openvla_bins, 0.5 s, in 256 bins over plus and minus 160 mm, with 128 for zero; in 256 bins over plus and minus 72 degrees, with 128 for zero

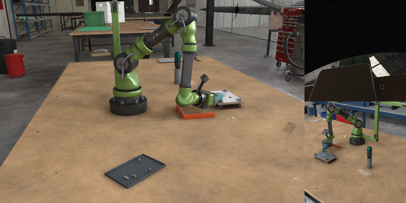R 293 -22 1264, 77 -6 63, -62 -23 75, 6. Camera 1199, -2 -95 -32

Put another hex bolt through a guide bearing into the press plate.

128 128 128 128 128 128 40
